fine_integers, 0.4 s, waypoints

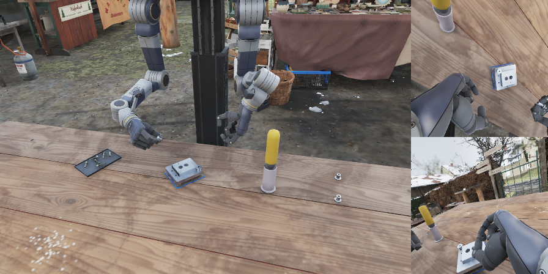R 458 -26 118, 0 88 -47, 94 17 30, 2, tips 18 34 106, 19 57 107, 7 45 65, -10 42 57, -22 41 52. L 363 152 129, -1 -91 -41, -38 -37 84, 15, tips 17 -26 106, 17 -68 108, 6 -43 74, -10 -40 66, -22 -39 60. Base. Camera 1216 359 662, -81 -24 -54, -26 96 -4
45757,-2567,11823,-13005,-18698,-11213,151,1823,3439,10569,1897,5715,10749,651,4465,6468,-1044,4192,5744,-2159,4123,5241,36257,15232,12929,19603,-3983,2403,1496,1708,-2594,10607,1705,-6831,10782,608,-4348,7411,-981,-4018,6591,-2156,-3868,5987,0,0,0

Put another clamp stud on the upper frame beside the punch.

46363,-2014,10758,-14466,-20754,-8855,56,1846,3669,10432,1949,5364,10588,654,4443,6481,-1049,4184,5764,-2115,4117,5237,33985,24882,11872,22032,-4861,1931,1492,1704,-2589,10606,1727,-6756,10775,619,-4330,7368,-984,-4002,6590,-2141,-3866,5991,-1,3,2
